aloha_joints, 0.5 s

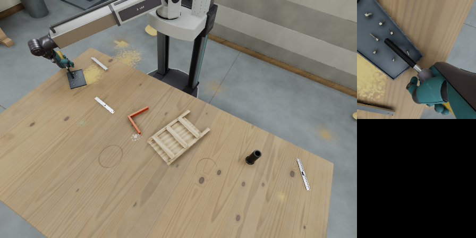R joints 34 77 330 -16 -106 -5, 565 -404 41, -87 32 -38, 26 -35 -90, 0, tips 36 66 102, 19 32 74, 5 29 74, -8 26 68, -20 28 67. Torso joints 660. Base. Camera 1124 621 943, -50 -21 -84, -49 87 7
[0.593, 1.347, 0.330, -0.283, -1.842, -0.095, 0.00, 0.036, 0.066, 0.102, 0.019, 0.032, 0.074, 0.005, 0.029, 0.074, -0.008, 0.026, 0.068, -0.020, 0.028, 0.067, 0.660, 0.000, 0.000, 0.000]

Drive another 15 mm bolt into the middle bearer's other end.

[0.587, 1.338, 0.321, -0.278, -1.832, -0.085, 0.00, 0.035, 0.068, 0.101, 0.020, 0.031, 0.067, 0.005, 0.029, 0.074, -0.009, 0.027, 0.059, -0.018, 0.029, 0.052, 0.660, 0.000, 0.000, 0.000]
